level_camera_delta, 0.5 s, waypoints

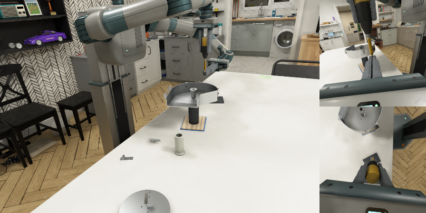R 233 232 1208, 0 100 1, -70 -1 72, 36. L 239 363 1215, -68 16 -72, -73 0 69, 2. Base. Camera 563, -3 42 91, 100 8 0

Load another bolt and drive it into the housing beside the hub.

R499500499500495500464 L500499500499500501498 B500500500
